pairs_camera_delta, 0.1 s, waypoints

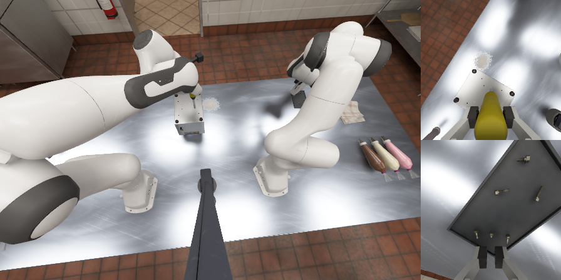R 599 -339 1073, 0 39 92, -77 59 -25, 10. L -85 -257 698, 37 9 92, 59 74 -31, 32. Camera 889, 0 -39 -92

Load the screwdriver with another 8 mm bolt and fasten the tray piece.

R: position x=+1 y=+3 z=+5 rotation rx=+0.1 ry=+0.3 rz=+0.6 | L: position x=+0 y=+1 z=+3 rotation rx=-0.3 ry=-0.2 rz=+0.1 grip=-32
